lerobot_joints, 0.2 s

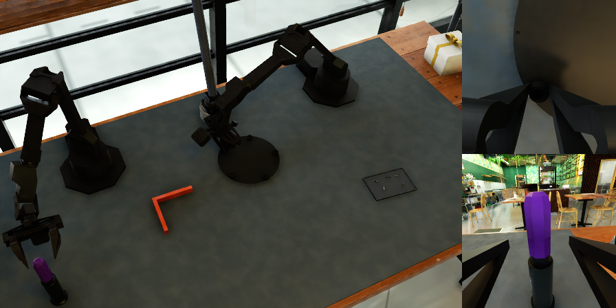R joints -49 6 138 122 60 30, 438 -676 154, 99 -2 -12, -2 -100 1, 66. L joints 76 42 64 0 74 0, 187 -47 26, 0 0 -100, 97 24 0, 20. Camera 1222 -504 1310, -59 28 -76, 43 90 0
{"right_j1.pos": -49.2, "right_j2.pos": 5.8, "right_j3.pos": 137.6, "right_j4.pos": 121.7, "right_j5.pos": 60.5, "right_j6.pos": 30.2, "right_grip.pos": 100, "left_j1.pos": 76.1, "left_j2.pos": 41.7, "left_j3.pos": 64.3, "left_j4.pos": 0.1, "left_j5.pos": 74.0, "left_j6.pos": 0.1, "left_grip.pos": 30}

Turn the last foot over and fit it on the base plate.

{"right_j1.pos": -48.0, "right_j2.pos": 6.7, "right_j3.pos": 136.2, "right_j4.pos": 122.6, "right_j5.pos": 59.7, "right_j6.pos": 30.2, "right_grip.pos": 100, "left_j1.pos": 76.1, "left_j2.pos": 41.9, "left_j3.pos": 64.3, "left_j4.pos": 0.1, "left_j5.pos": 73.7, "left_j6.pos": 0.1, "left_grip.pos": 15}
